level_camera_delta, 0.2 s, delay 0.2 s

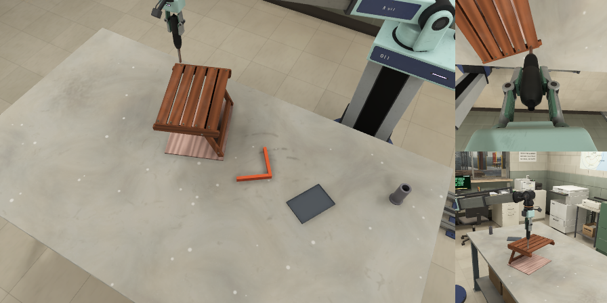R -179 810 1055, 0 100 0, -92 0 39, 30. Base. Camera 1177, 0 83 55, 100 0 0

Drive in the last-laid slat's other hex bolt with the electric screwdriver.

R485488433500500500489 B500500500
